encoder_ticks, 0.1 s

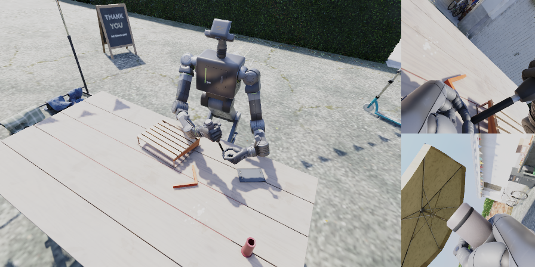R joints 45 -7 -44 66 147 -35 -9, 491 219 316, -42 76 50, 90 42 12, 0, tips 36 63 103, 20 35 71, 5 34 71, -9 29 67, -21 28 66. L joints 15 21 15 91 89 -77 28, 482 231 130, -7 -99 -13, -97 4 23, 0, tips 18 -41 106, 19 -53 107, 6 -45 63, -10 -43 56, -22 -42 51. Torso joints 270. Base. Camera 1292 431 948, -70 -29 -65, -42 90 5
2562,1967,1551,2795,3723,1646,1951,0,36,63,103,20,35,71,5,34,71,-9,29,67,-21,28,66,2216,2291,2223,3082,3056,1172,2364,0,18,-41,106,19,-53,107,6,-45,63,-10,-43,56,-22,-42,51,270,0,0,2048

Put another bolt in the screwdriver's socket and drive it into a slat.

2556,1962,1553,2793,3725,1646,1948,0,34,66,101,22,45,54,6,43,58,-10,43,52,-22,39,48,2219,2292,2221,3085,3056,1173,2368,0,21,-55,97,22,-39,98,6,-45,62,-10,-43,56,-22,-42,51,270,0,0,2048
